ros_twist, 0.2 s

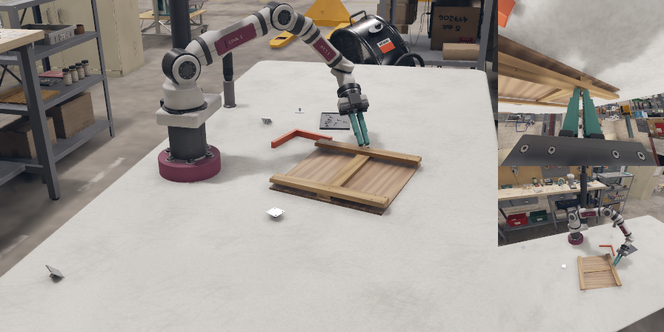R 444 201 805, 37 -65 -67, 90 43 9, 6. Camera 624 -1317 1419, -30 86 -41, 95 31 -4

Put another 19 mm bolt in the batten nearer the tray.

twist: {linear: {x: 0.000, y: 0.000, z: 0.000}, angular: {x: 0.00, y: 0.00, z: 0.00}}
gripper: {position: 0.021}
